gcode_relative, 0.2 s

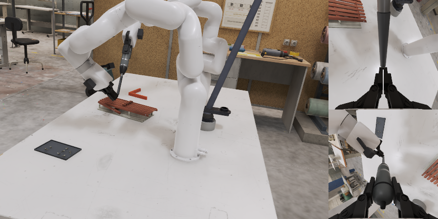R 397 128 354, -6 65 -76, 7 -76 -65, 35. L 401 289 196, -62 -29 -73, -76 46 46, 2. Camera -16 1429 593, 15 -93 -35, -97 -20 10

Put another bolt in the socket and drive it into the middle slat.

T1 G91 G1 X0.0 Y0.0 Z0.0 A0.0 B0.0 C0.0 S20.0
T2 G91 G1 X0.4 Y-2.9 Z2.4 A0.0 B0.0 C0.0 S0.0
